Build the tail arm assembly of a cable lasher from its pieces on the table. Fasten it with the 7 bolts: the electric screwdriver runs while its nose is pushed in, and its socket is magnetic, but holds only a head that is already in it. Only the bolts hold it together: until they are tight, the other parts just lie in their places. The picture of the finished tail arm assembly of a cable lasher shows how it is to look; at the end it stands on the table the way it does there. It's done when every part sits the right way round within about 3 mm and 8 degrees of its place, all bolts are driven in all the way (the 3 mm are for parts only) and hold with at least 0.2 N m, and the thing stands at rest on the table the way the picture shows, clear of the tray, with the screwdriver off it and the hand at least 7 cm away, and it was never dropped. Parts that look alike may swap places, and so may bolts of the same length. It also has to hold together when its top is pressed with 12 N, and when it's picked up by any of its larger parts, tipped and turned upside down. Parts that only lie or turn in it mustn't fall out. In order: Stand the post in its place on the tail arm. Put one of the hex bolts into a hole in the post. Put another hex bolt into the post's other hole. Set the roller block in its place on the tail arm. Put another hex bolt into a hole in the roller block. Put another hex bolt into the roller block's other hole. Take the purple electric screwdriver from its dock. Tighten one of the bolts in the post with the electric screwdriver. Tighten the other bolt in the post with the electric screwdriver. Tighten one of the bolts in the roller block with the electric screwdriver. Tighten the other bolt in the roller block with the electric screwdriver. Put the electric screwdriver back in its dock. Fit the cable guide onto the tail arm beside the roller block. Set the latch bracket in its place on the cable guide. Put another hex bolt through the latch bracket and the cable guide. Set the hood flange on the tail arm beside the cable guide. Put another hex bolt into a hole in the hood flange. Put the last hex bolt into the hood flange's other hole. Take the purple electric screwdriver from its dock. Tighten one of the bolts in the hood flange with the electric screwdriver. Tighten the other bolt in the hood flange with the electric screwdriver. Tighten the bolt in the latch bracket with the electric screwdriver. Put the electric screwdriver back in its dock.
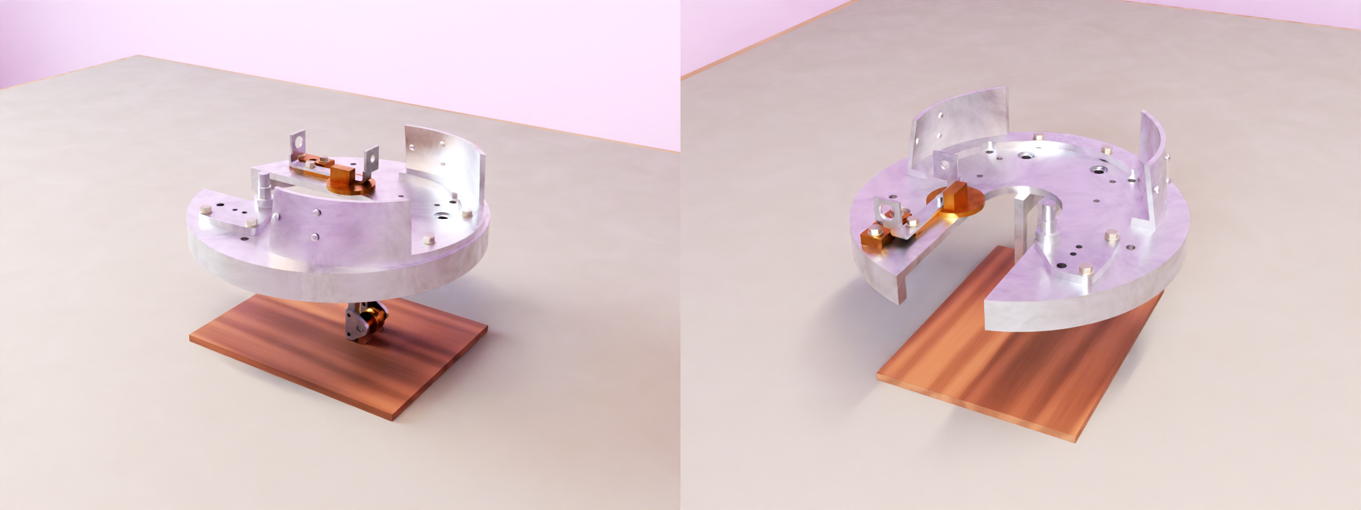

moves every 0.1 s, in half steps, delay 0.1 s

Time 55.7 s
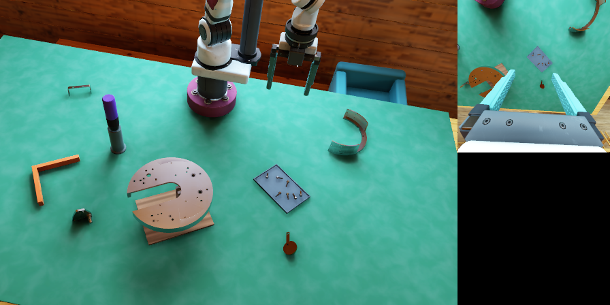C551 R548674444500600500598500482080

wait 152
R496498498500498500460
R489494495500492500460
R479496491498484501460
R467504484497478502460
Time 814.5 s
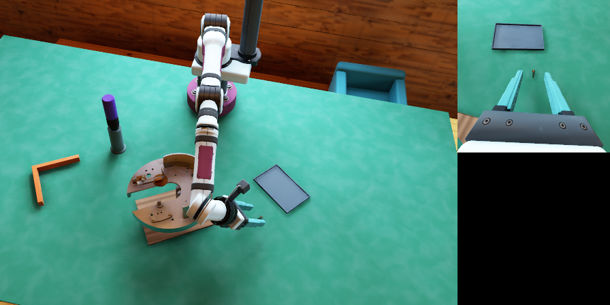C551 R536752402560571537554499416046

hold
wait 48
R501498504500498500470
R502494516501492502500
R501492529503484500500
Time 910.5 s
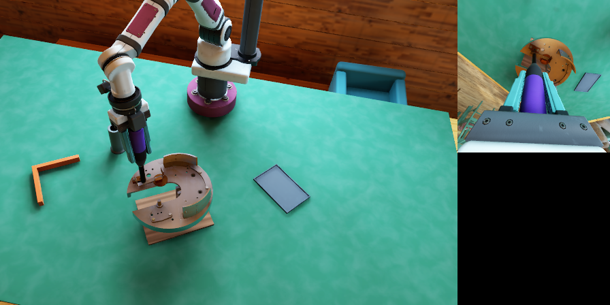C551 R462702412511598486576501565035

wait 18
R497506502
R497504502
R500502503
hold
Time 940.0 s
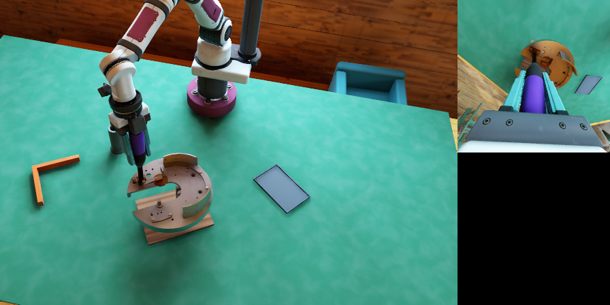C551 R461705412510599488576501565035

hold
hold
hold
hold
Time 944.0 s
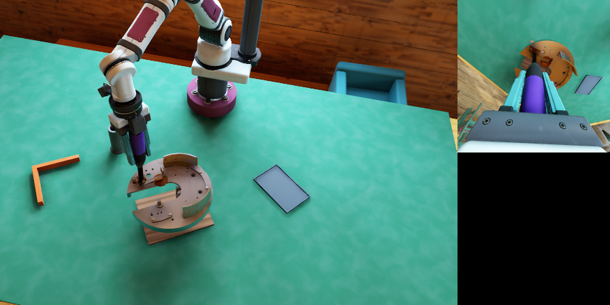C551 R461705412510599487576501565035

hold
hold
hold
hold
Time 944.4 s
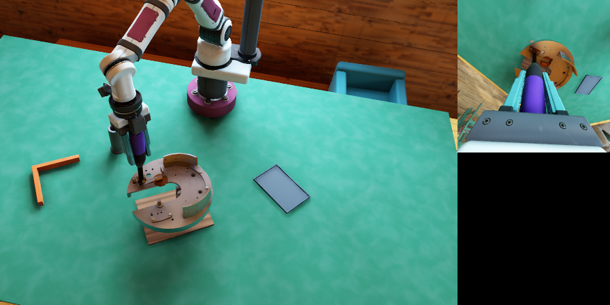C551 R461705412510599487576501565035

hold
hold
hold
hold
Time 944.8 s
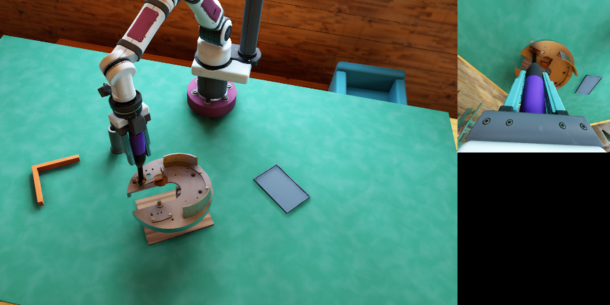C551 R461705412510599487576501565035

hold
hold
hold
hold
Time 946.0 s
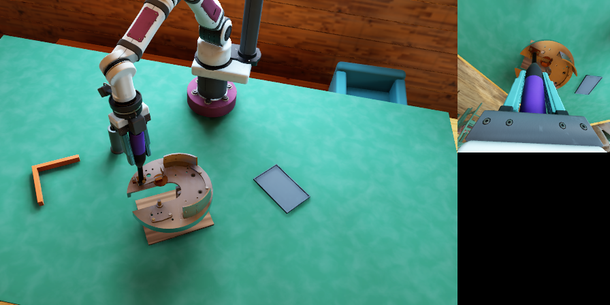C551 R461705412510599487576501565035

R501506502
R500498500
R500488500
R500482500500500500500
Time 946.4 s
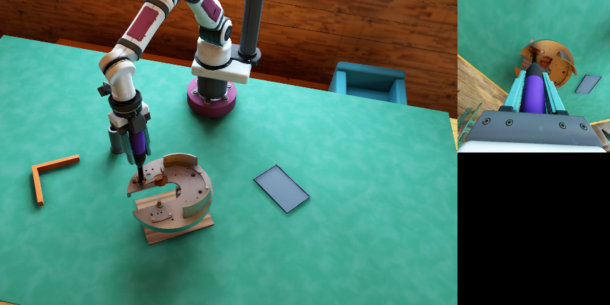C551 R461704413510599488576500565035

R497476500
R497472500
R497472500
R499478498
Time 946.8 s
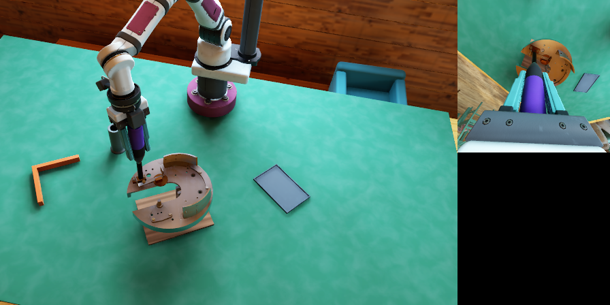C551 R461699412510599487576501565035

hold
R500496500
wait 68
R502498499
R511496492
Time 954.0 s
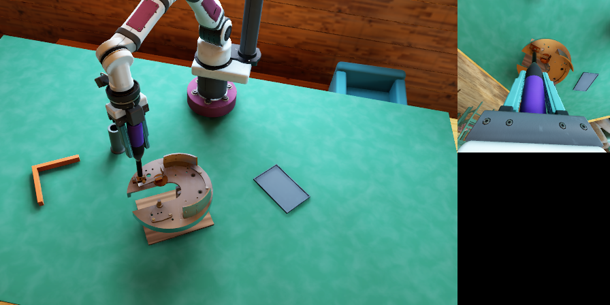C551 R461697412510599487576501565035

R520496483
R523496481
R520496483500500500500
R512496489
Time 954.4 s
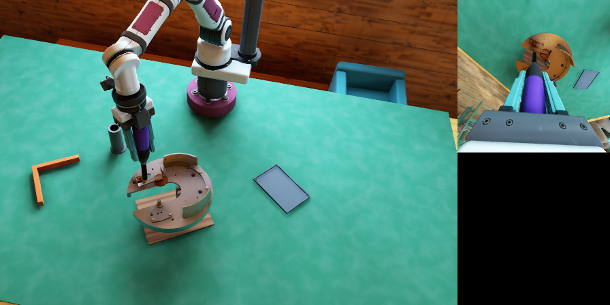C551 R465697409510599488576501565035

R505498497
hold
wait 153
R497500500
R490506497497500500500
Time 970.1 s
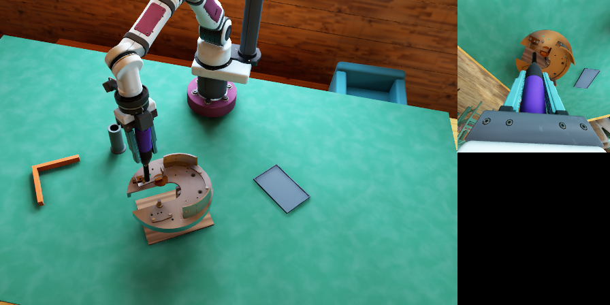C551 R466697408510599488576501565035

R483514493496500498500
R477518492495500496500
R478520493495500496500
R485520496
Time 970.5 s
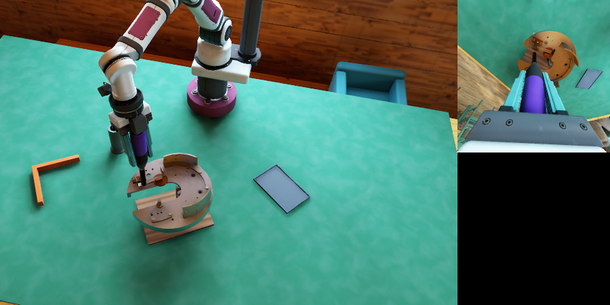C551 R462700407512598485576501565035

R492518499497502500500
R496512501
R498506501500500500500
R500502503
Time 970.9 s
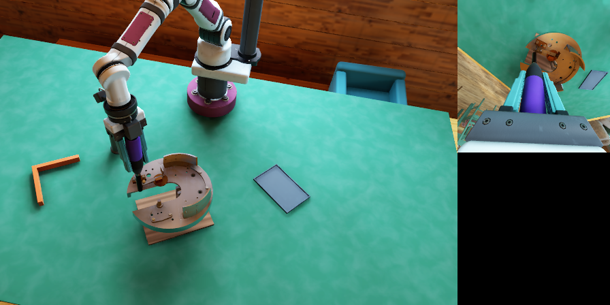C551 R460704406513598483576501565035

R501500504
R499498506
R497498507
hold
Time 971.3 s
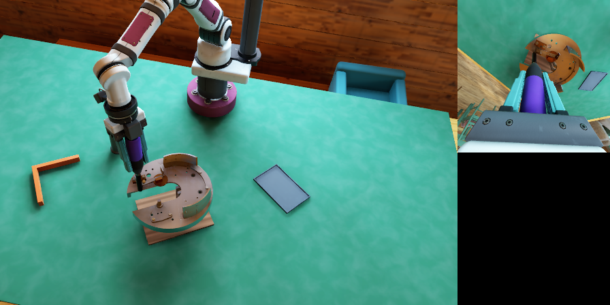C551 R460704407513598484576501565035

R500496503
R498496504
R498498504
R498498504
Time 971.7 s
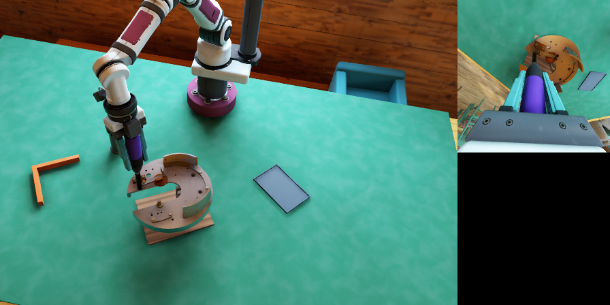C551 R460704408512598484576501565035

R498498504
R499498506
hold
hold
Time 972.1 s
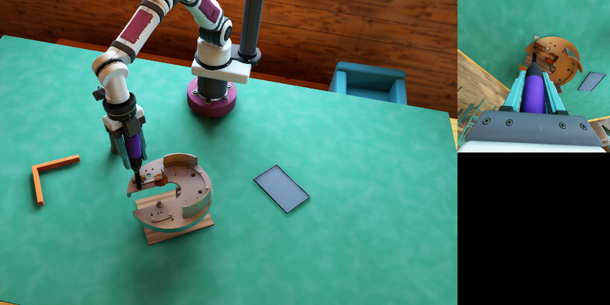C551 R459704409513598483576501565035

hold
hold
hold
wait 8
R500496497
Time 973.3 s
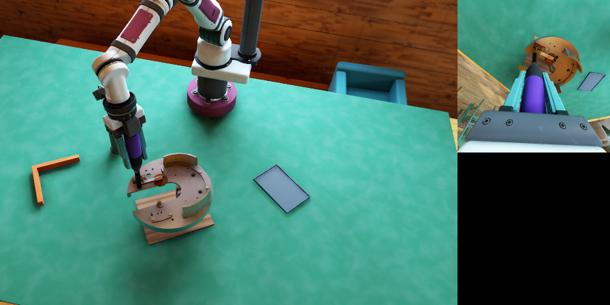C551 R459704409512598484576501565035

R501492494
R503484493
R505476497
R510472500
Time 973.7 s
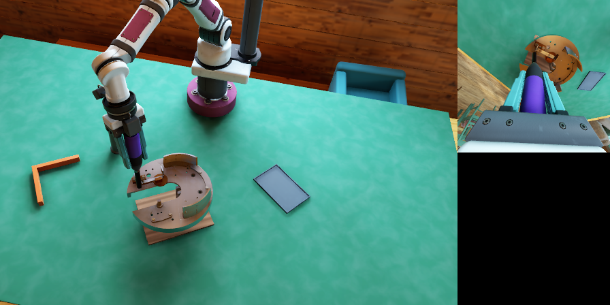C551 R460701408512598484576501565035

R517474503
R519482506
R517490507
R511494505
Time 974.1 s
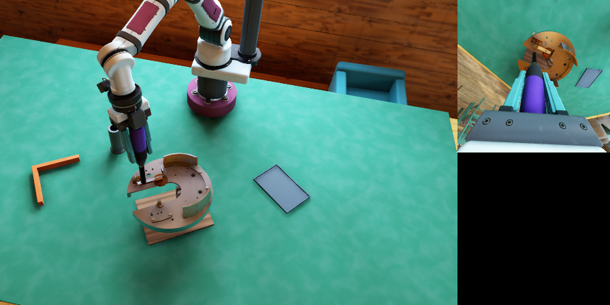C551 R463698409512598483576501565035

hold
R500498500
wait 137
R496498505
R488500514
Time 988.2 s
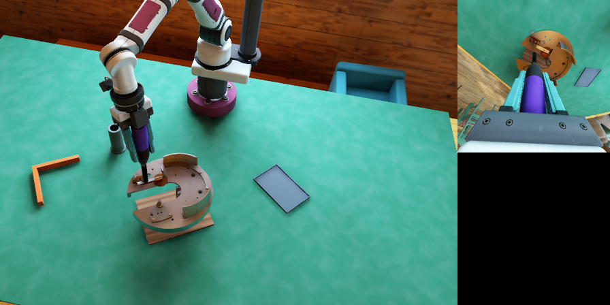C551 R464698409513598484576501565035

R484502519
R486502518
R489500513
hold
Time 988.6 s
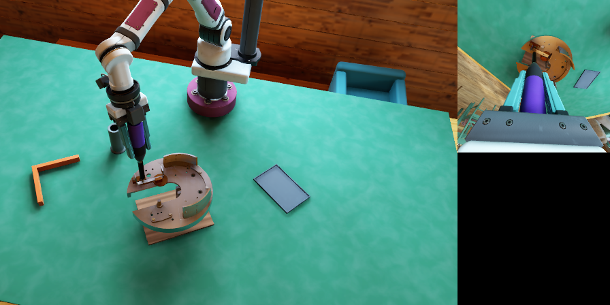C551 R461698413513598483576501565035

hold
hold
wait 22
R501498502498500501500
R502500503
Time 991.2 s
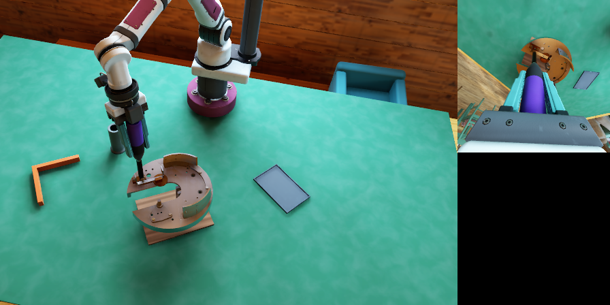C551 R461698413512598484576501565035

R501502502
hold
R498502501
R498502501
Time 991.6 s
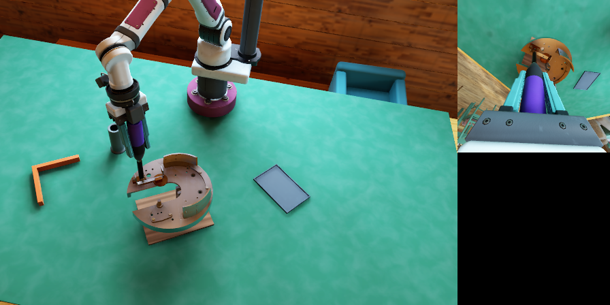C551 R461699413512598483576502565035

R500504500
hold
hold
hold
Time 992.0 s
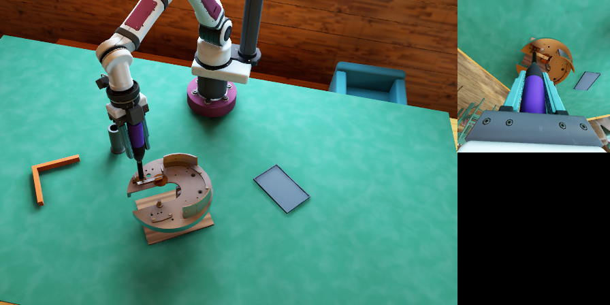C551 R461700413512598483576502565035

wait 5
R500500500
hold
R500502500
hold
R500502500
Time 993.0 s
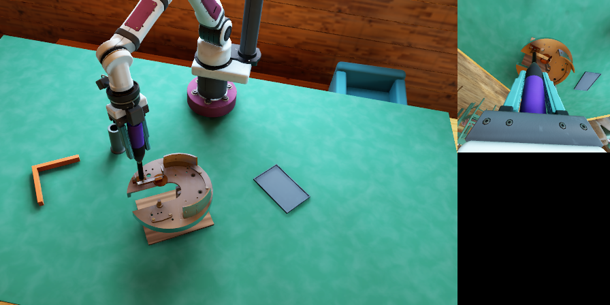C551 R461700413512598483576502565035

R500502500
R500502500
hold
R500502500
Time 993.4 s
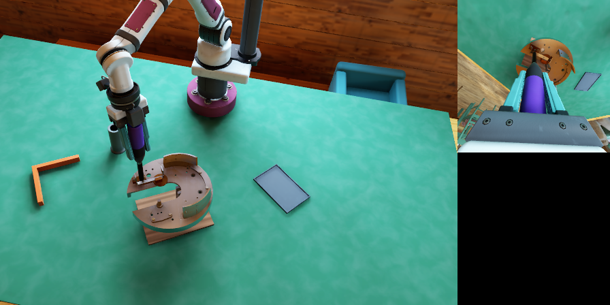C551 R461701413512598483576502565035

hold
hold
R498500501
hold
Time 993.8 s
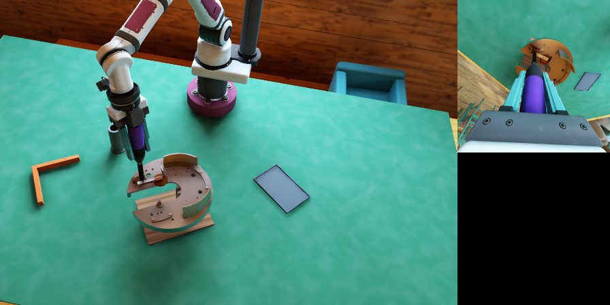C551 R461701414512598483576502565035

R500500500
hold
hold
hold
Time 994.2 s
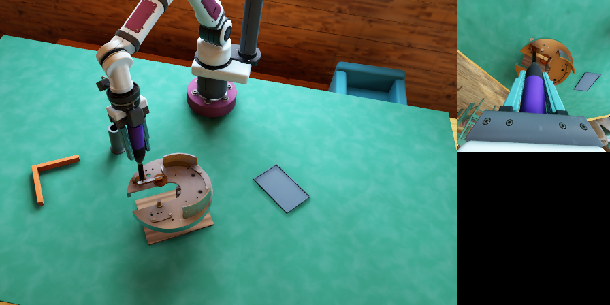C551 R461701414512598483576502565035

hold
hold
hold
hold
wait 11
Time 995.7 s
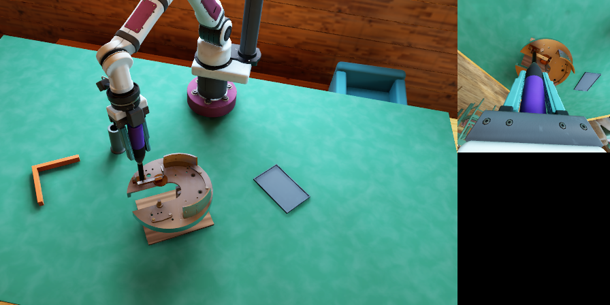C551 R461701414512598483576502565035

hold
hold
hold
hold
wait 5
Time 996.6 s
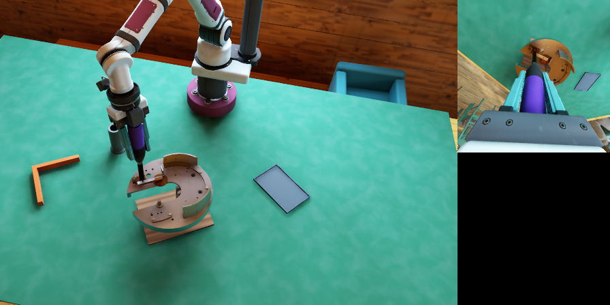C551 R461701414512598483576502565035

hold
hold
hold
hold
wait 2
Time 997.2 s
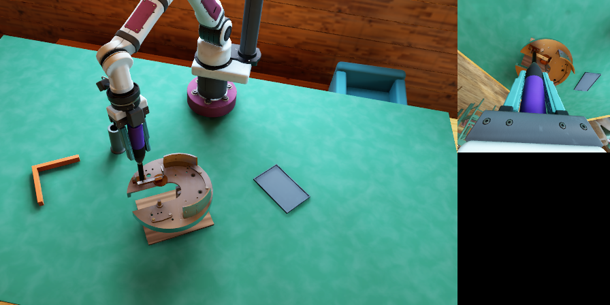C551 R461701414512598483576502565035

hold
hold
hold
R499502498
hold
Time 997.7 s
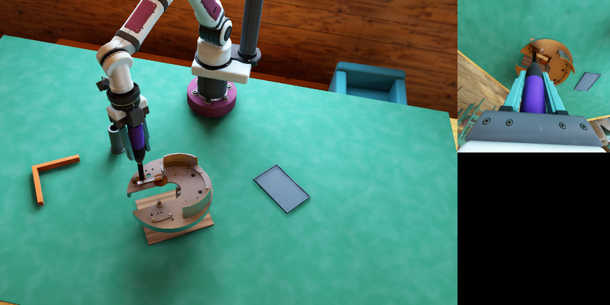C551 R461701414512598483576502565035

hold
hold
R500500497
hold
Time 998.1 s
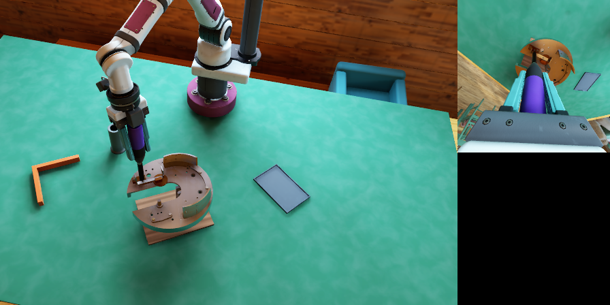C551 R461702413512598484576501565035

R502502496
hold
hold
R500500497
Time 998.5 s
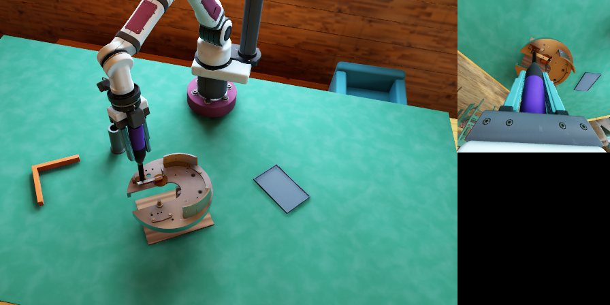C551 R461702413512598484576501565035

R502500496
hold
hold
R500502500
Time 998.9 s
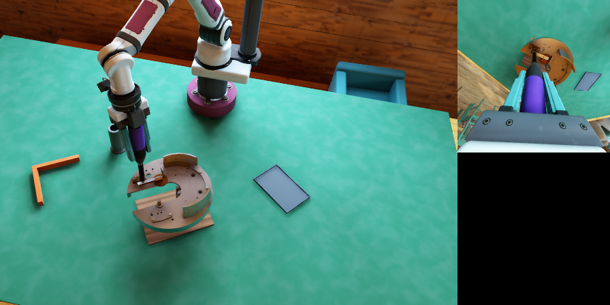C551 R461701413512598484576502565035

hold
hold
hold
hold
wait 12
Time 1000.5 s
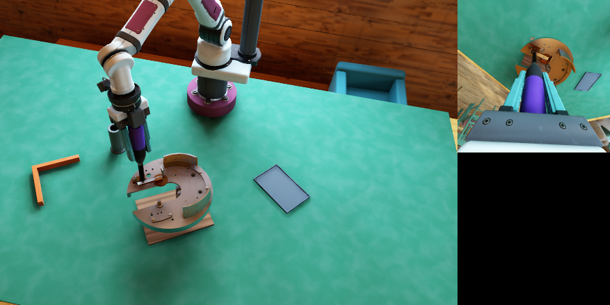C551 R461702413512598483576502565035

hold
hold
hold
hold
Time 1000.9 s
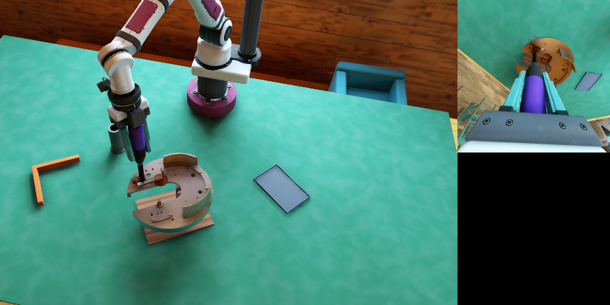C551 R461701413512598483576502565035

hold
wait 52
R502504499
R502506499
hold
